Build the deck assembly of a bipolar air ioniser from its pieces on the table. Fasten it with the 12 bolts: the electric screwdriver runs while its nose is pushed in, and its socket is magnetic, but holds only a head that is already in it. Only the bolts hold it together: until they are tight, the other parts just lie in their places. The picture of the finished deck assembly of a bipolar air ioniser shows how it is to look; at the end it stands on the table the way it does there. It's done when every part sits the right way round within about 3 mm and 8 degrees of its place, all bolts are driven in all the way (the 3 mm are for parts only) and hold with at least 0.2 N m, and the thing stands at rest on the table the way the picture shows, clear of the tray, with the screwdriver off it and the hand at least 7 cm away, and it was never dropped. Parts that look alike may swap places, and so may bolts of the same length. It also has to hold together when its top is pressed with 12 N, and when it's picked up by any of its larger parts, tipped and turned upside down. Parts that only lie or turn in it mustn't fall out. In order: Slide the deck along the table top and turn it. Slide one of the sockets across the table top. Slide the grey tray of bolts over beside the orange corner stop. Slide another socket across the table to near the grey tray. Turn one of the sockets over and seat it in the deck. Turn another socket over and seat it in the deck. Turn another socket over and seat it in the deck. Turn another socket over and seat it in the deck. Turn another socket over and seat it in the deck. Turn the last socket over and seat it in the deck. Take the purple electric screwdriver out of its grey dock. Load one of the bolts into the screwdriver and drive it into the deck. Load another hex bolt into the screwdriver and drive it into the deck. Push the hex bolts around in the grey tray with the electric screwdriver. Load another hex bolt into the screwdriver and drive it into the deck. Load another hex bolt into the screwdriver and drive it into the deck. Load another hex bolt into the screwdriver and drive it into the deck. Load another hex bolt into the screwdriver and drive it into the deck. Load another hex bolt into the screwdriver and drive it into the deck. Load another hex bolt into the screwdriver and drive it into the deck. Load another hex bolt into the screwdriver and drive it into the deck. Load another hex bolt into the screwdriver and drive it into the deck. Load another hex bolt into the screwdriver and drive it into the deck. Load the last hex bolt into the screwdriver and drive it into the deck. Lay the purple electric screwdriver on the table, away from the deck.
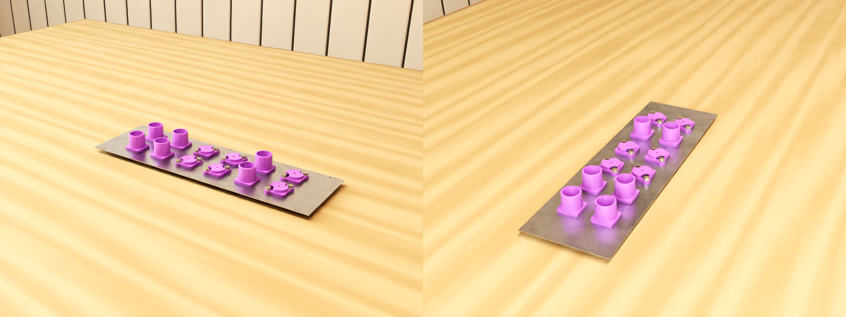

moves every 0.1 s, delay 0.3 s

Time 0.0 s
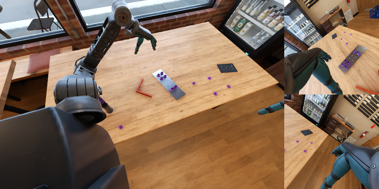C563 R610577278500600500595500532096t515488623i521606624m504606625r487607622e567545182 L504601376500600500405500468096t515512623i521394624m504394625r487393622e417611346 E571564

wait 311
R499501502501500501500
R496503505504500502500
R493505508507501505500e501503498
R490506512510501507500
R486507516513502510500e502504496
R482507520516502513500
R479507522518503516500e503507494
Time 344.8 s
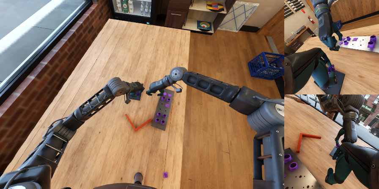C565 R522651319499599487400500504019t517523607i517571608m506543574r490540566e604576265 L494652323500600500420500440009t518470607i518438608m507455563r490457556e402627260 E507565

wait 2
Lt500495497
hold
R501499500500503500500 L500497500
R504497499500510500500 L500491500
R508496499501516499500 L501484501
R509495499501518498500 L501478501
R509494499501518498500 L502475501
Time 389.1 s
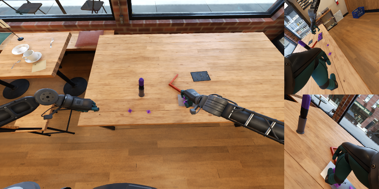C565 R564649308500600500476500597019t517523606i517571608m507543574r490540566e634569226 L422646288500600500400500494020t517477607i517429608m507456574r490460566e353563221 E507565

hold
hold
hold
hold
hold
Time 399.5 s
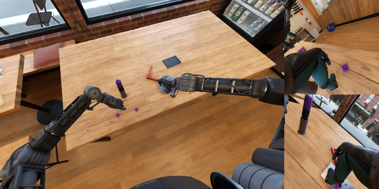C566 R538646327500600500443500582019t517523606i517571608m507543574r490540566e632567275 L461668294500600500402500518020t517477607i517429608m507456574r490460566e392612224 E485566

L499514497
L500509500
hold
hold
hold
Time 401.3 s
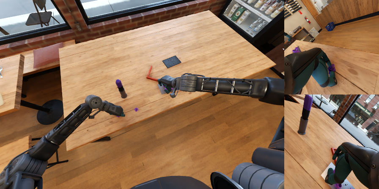C566 R538647326500600500443500582019t517523606i517571608m507543574r490540566e632567275 L460677287500600500401500517010t517470607i518436607m507456574r490460566e391614220 E485566

Li500504500m500500497r500500497
Lm500500497
L500500500t501497499i501504499m500500497r500500497
Lm500500497e505509494
Lt500498499i501505498m500500497r500499497
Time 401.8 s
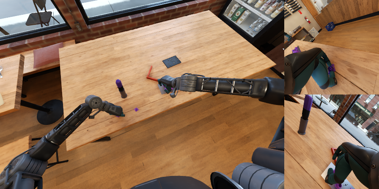C566 R538647326500600500443500582019t517523606i517571608m507543574r490540566e632567275 L460677287500600500401500517009t517470606i518437607m507456568r490460561e391614220 E485566

Lm500500497
L500499500r500499498
L502485500500499500500m500499498r500499499
L505469501500497500500r500499499
L511465506501492500500r500499499
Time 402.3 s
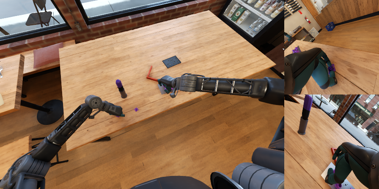C566 R538647326500600500443500582019t517523606i517571608m507543574r490540566e632567275 L460677287500600500401500517008t518470606i518437607m507456564r490459557e393617219 E485566

L519472511500486500500
L525479514500482499500
L527484515500481499500
L526486515500481500500
R501500500500501500500 L526486514500481500500
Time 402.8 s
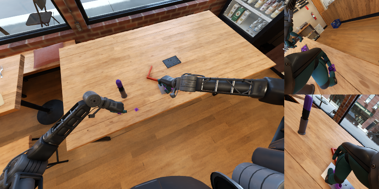C566 R538647326500600500443500582019t517523606i517571608m507543574r490540566e632567275 L469661292500600500400500494009t518470606i518437607m507455563r490457556e392615221 E485566

R508497502500507500500 L526486514501481500500
R517494504500514500500 L526486514501482500500
R522493506500518500500 L526486513500482500500
R522493507500518500500 L526486513500481499500
R522493506500518500500 L525486513501481500500
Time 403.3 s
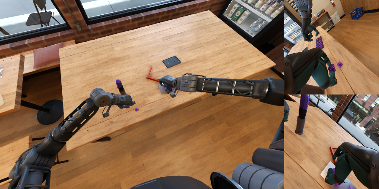C566 R541645327500600500452500588019t517523606i517571608m507543574r490540566e634567273 L481655299500600500407500463009t518470606i518438607m507455563r490457556e398617227 E485566

R522492505499519501500 L525487513501481500500
R518492504496517504500 L525487514500481499500
R511493503493513508500 L525487514500482497500
R506494504491511510500 L524487514501484494500
R503494503489510512500 L523488512502485490500
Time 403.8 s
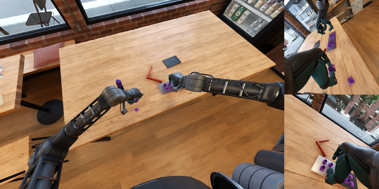C566 R553641330497600498484502599019t517523606i517571608m507543574r490540566e638568267 L495647307500600500426500433009t518470606i518438607m507455563r490457556e409620235 E485566

R501495501489508513500 L521489511502487487500
R500495501490507514500 L519491510502490485500
R499496501489507514500 L516493509503493484500
R498496501489506514500 L513494507504494483500
R498497501489506514500 L511494506504495482500
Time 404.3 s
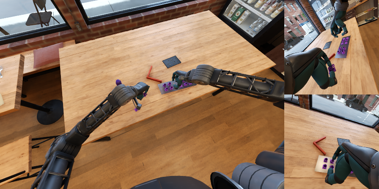C566 R553638331473594482499519598019t517523606i517571608m507543574r490540566e640568264 L508641314520598504447514416009t518470606i518438607m507455563r490457556e418625237 E485566

R499498500489506514500 L510496505504496482500
R499498500490506514500 L509497505505497482500
R498497500490506514500 L509498505505497481500
R498498500489506514500 L508498504505498481500
R498498500489506514500 L508498504504498482500
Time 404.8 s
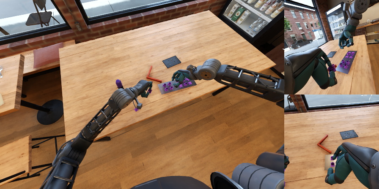C566 R552636330447578468503539592019t517523606i517571608m507543574r490540566e641568261 L515637317549586514463536414009t518470607i518438607m507455563r490457556e421633228 E485566

R498498501489506514500 L508499504504498482500
R498498500490506514500 L510499504505498482500e503505491
R497498499490505514500 L510500504505498482500
R496498499489505515500 L508499505505499481500
R496498499489506515500 L508498505505499481500
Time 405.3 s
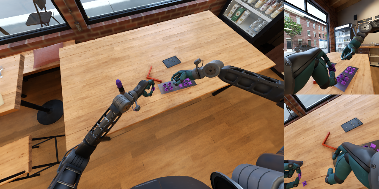C566 R549634330425554462500557582019t517523606i517571608m507543574r490540566e642570260 L521636320575563523481553417009t518470607i518438607m507455563r490457556e424638221 E485566

R495499499489506514500 L508497506505498482500
R494499498489506514500e499501502 L509499504504498482500
R492498497490506514500 L509500504504498482500
R486499496491505512500 L508499504505498482500
R479502493493504509500 L510498504505499482500
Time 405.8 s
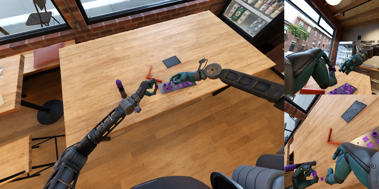C566 R546631329409521463489573568019t517523606i517571608m507543574r490540566e642571260 L527634323591528530506563422009t518470607i518438607m507455563r490457556e421633227 E485566

R476502491496502506500 L510498504505499481500
R478501492 L510498505505499482500
R486501495 L507499503503499489500
R495500499 L503500501501499496500
hold
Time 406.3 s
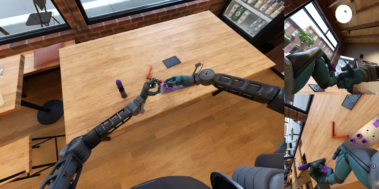C566 R536632326406506466483577562019t517523606i517571608m507543574r490540566e640574264 L532632325594497533527564428009t518470607i518438607m507455563r490457556e429632235 E485566

hold
hold
hold
hold
hold
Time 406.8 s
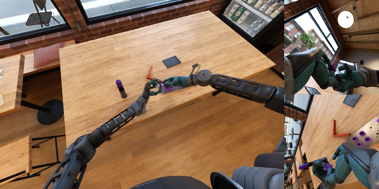C566 R534632326406507466483577562019t517523606i517571608m507543574r490540566e639574264 L533632326594493534530564429009t518470607i518438607m507455563r490457556e431632235 E485566

hold
hold
hold
Lt499498498
hold
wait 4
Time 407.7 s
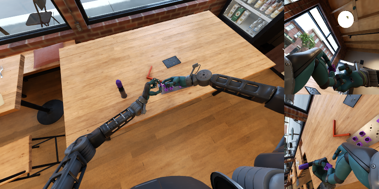C566 R534632326406507466483577562019t517523606i517571608m507543574r490540566e639574264 L532632326594493534530564429009t517470607i518438607m507455563r490457556e431632235 E485566

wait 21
R496500498499497501500
R491500495499492503500t500501500i500499500
R488499494499491504500i500498499
R488500495t500503500i500497499m500500497r500500497
R492500496500498501500i500497499
Rm500500497r500500497
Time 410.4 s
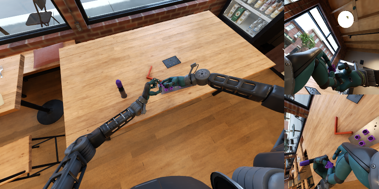C566 R531631324409503458475577559018t517523606i517570608m507543574r490540566e637575267 L532632326594493534530564429009t517470607i518438607m507455563r490457556e431632235 E485566

Rt500502500m500500497r500500497
Rt500499500i500500501m500500503r500500503
Rt500504500i500496501 Lt500498499
hold
Ri500501500r500500501
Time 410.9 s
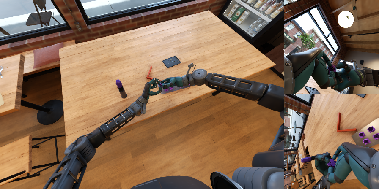C566 R529631323410502456473576559014t517526606i517567607m507543572r490540564e637575268 L532632326594493534530564429009t517470607i518438607m507455563r490457556e431632235 E485566

Rt500503500i500501500 Lt500498498
Rt500499500i500497499
Rt501500499i501495499m500500498r500500498
Rm500500497r500500497
Rt500501499i500496499m500500497r500500497
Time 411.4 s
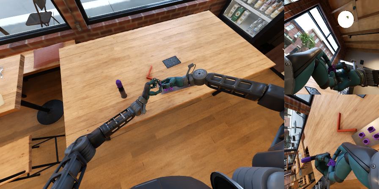C566 R529631323410502456473576559009t517530607i517566608m507543574r490540566e637575268 L532632326594493534530564429009t518470607i518438607m507455563r490457556e431632235 E485566

Rm500500497r500500497
Rm500500497r500500497
Rt500501500r500501498 L500500500
Rm500501498
Rr500501499
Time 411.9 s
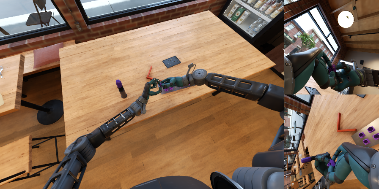C566 R529631323410502457473576559009t518530606i518564608m507543569r490541561e637575268 L532632326594493534530564429009t518470607i518438607m507455563r490457556e431632235 E485566

hold
Ri501497499
Lt499499499i500503499
Lt500499500i500501500
Ri500497499 Lt500502500i500498500
Lt500505501i500496500
Lt499507501i499493500m500501502r500501502
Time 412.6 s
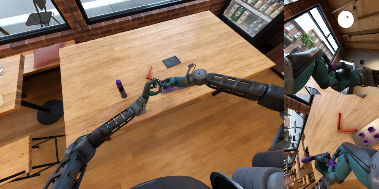C566 R529631323410502457473576559009t518530606i518564608m507544567r490542560e637575268 L532632326594493534530564429009t518470607i518438607m507455563r490457556e431632235 E485566

Lt499504499m500501506r500501505
Lt499501499m500502507r500501506
Lm500501507r500501506
Lm500500505r500501505
Lm500499504r500501504
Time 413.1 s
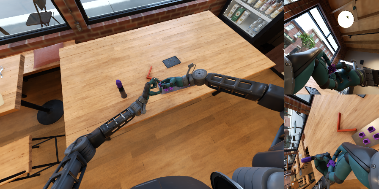C566 R529631322410502456473576559009t518530606i518563608m507544567r490542560e637575268 L532632326594493534530564429018t517477607i517431607m507456567r490458559e431632235 E485566

R504500502501500499500 L495500499500500501500
R515500507502500498500 L484501495499500502500
R521500510503499496500 L477502492498501506500
R517501507507497491500 L480502492497501511500
R511501505510496488500 L487501494496501515500
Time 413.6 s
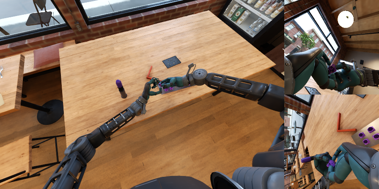C566 R531631323410503456474576560009t518530606i518563608m507544567r490542560e637575267 L531632325594494534529564429018t517476607i517431607m507456574r490460566e428632233 E485566

R507501503511495487500 L492501496496502517500
R505501502511495487500 L494500496496502517500
R504501502511496487500 L494500497496501517500
R504501501511496487500 L494501496495502517500
R504501501511495487500 L495501495496502518500
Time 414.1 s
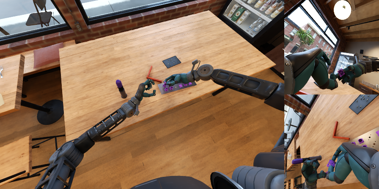C566 R539633326417530453485569571009t518530606i518563608m507544567r490542560e639572266 L522634322592523531510564424018t517476607i517430607m507456574r490460566e416631227 E485566

R504501502511495486500 L494500496496502518500
R504501501511496486500 L494501496496502517500e517515486
R503501500511496487500 L494501497496501517500
R504502500511496487500 L494502497495501517500
R504502500511495487500 L495501497495501517500
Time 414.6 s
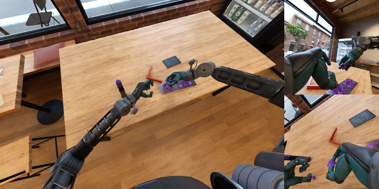C566 R542635327432559456494555583009t518530606i518563608m507544567r490542560e639569266 L519635319581553525487557419018t517476607i517430607m507456574r490460566e421638218 E485566

R503502501511495487500 L495501498496501518500
R503503501511495487500e497494504 L495501498496502518500
R504503501511496487500 L496502496495502517500e496490518
R504503501511496487500e497496504 L495502496495502517500
R505504500511495486500 L494503496496502517500e498492520
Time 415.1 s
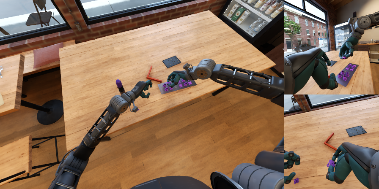C566 R544636328450579465498539592009t518530606i518563608m507544567r490542560e638567266 L515637318562576519471545415018t517476607i517430607m507456574r490460566e422636222 E485566

R505503501511495487500e497496505 L494502497496502517500
R505507501511495487500 L494505497495502518500e501491520
R505506502511495487500e496497505 L495504497496502517500
R507509502511495487500 L493508496496503517500
R510510504511494488500 L491508495496504517500
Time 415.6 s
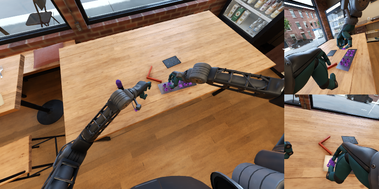C566 R548639329474594480497520598009t518530606i518563608m507544567r490542560e637567268 L511639315535593510457525414018t517476607i517430607m507456574r490460566e421630231 E485566

R513518506510493489500 L488514494496505517500
R518524510508493491500 L484519493497507514500
R525533515504493495500t500502499i501497499 L476527492498511508500
R528538518501492499500 L470534491499513503500i500499500
R528538519500492500500 L469538489500514501500
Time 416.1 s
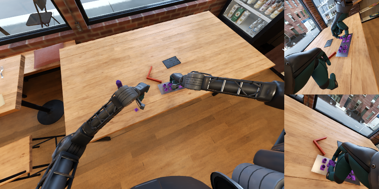C566 R553648333497600498488502599009t518530606i518563608m507544567r490542560e635570269 L504647313505600502445504416018t517476607i517430607m507456574r490460566e419627238 E485566

R527533517500493500500 L471536490500513500500t500501499
R523526514500494500500 L476529493500511499500
R516518510500496501500e499500503 L484520495500507499500t500501500
R507508505t500502499i500497499 L492510497500503500500
hold
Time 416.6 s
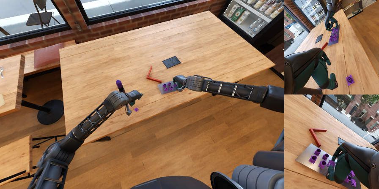C566 R568667342500600499475501597008t518530606i518563608m507544567r490542560e636574268 L488665308500600500427500432019t517477606i517430607m507456574r490460566e406626228 E485566

hold
hold
L500501500
hold
hold
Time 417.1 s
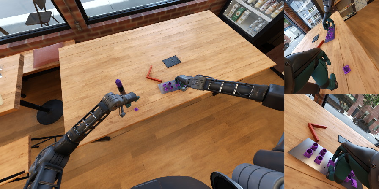C566 R571667344499600499472500596008t518530607i518562608m507544567r490542560e636571269 L486666306500600500424500435019t517477606i517430607m507456574r490460566e406625226 E485566

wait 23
R500502500500500499500
R499507501500500498500
R499511501500501498500
R499512501500501498500
R500510501500501498500
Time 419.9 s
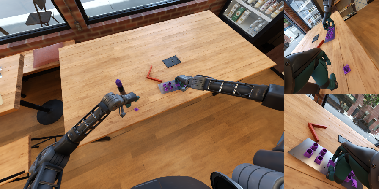C566 R571668344500600499472501596008t518530607i518562608m507544567r490542560e636571270 L486666306500600500424500435019t517477606i517430607m507456574r490460566e406625226 E485566

hold
R500501500
hold
hold
hold
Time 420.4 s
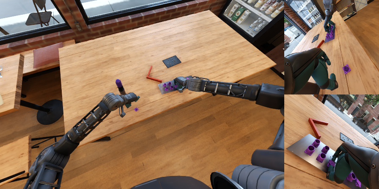C566 R571673344503600499473501596008t518530607i518562608m507544567r490542560e634573272 L486666306500600500424500435019t517477606i517430607m507456574r490460566e406625226 E485566

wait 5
Ri500498500
hold
Rt500503498
R500500500500500499500
R500501500i501497499
Rt500502499
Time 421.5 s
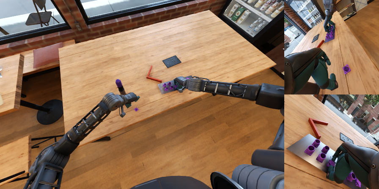C566 R571673344503600499473501596008t518531606i518562608m507544567r490542560e634573272 L486666306500600500424500435019t517477606i517430607m507456574r490460566e406625226 E485566

R500502500
R501502500500500499500i500497499
hold
R500501500500500501500 L500500500
R501502500499500503500
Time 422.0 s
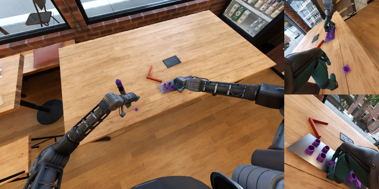C566 R571673344504600499473502596008t518531606i518562608m507544567r490542560e634573272 L486666306500600500424500435019t517477606i517430607m507456574r490460566e406625226 E485566

R501502500498500505500
R502502500498500507500
R502503499498500506500
R501502499
hold
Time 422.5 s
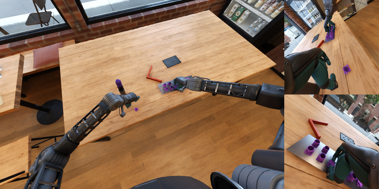C566 R571673344497600498473502596008t518531606i518562608m507544567r490542560e634573271 L486666306500600500424500435019t517477606i517430607m507456574r490460566e406625226 E485566

hold
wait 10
R500501499501500498500
R500500499503500495500
R500499499503500493500
R500498499503500493500
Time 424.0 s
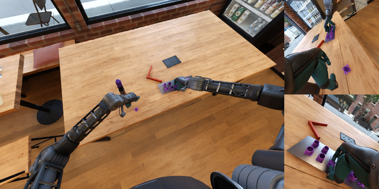C566 R571673344495600497473502596008t518531606i518562608m507544567r490542560e635573271 L486666306500600500424500435019t517477606i517430607m507456574r490460566e406625226 E485566

hold
R500499500501500499500
R500499500
hold
hold
